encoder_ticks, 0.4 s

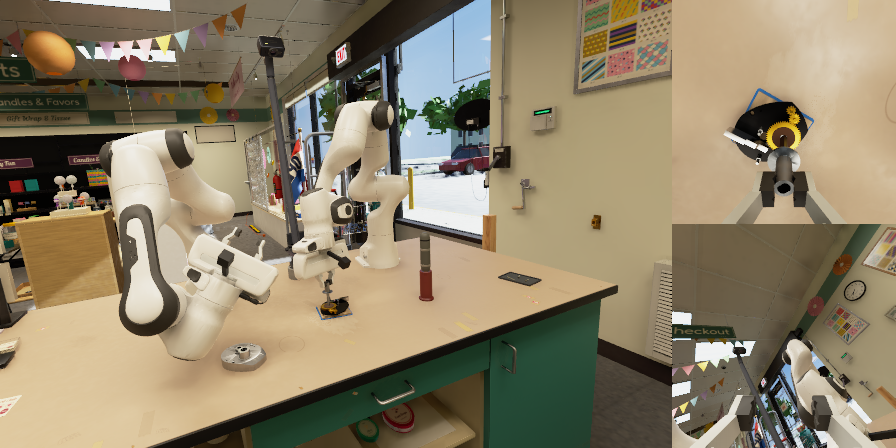R joints -25 42 14 119 82 139 -96, 522 -266 1061, -19 60 78, 43 76 -48, 46. L joints 39 17 11 137 -22 25 89, 386 -30 861, 11 4 -99, 36 -93 1, 14. Camera 1318 -375 1227, -91 38 -18, 40 91 -7
1764,2528,2204,3399,2984,3627,960,46,2492,2242,2169,3603,1802,2337,3065,14

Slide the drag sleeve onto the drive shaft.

1764,2528,2204,3400,2985,3627,961,46,2508,2251,2153,3598,1784,2338,3105,0
